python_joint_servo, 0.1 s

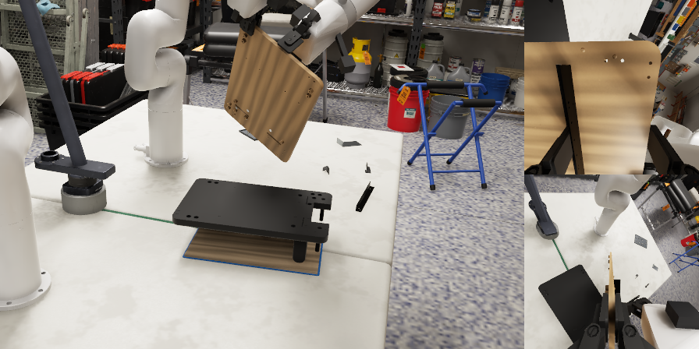R joints 27 -6 -3 95 40 93 -132, 389 -8 461, -29 58 -76, 45 78 42, 7. L joints 18 10 -5 95 58 100 11, 451 15 391, -48 -74 -48, 25 -64 73, 85. Camera 670 -1010 610, -22 89 -40, 96 26 5
right.servo_j([0.467, -0.103, -0.048, 1.650, 0.698, 1.618, -2.301])
right.gripper.move(0.007)
left.servo_j([0.307, 0.178, -0.080, 1.650, 1.008, 1.738, 0.195])
left.gripper.move(0.085)

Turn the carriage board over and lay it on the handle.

right.gripper.move(0.030)
left.servo_j([0.307, 0.179, -0.080, 1.649, 1.008, 1.739, 0.198])
left.gripper.move(0.076)
